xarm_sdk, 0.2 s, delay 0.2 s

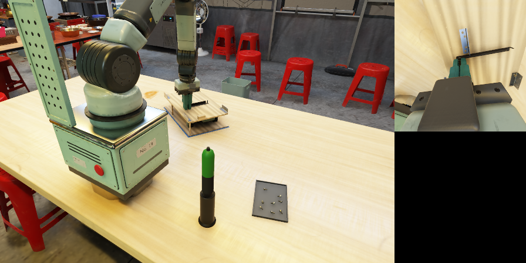R 420 32 85, 5 8 -100, 84 -54 0, 6. Camera -430 -567 579, 72 46 -51, 54 -84 -1
arm.set_servo_cartesian([420.4, 32.3, 84.6, -179.9, -5.2, 57.4])
arm.set_gripper_position(54)

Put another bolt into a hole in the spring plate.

arm.set_servo_cartesian([420.7, 31.2, 81.0, -179.9, -5.2, 57.4])
arm.set_gripper_position(0)
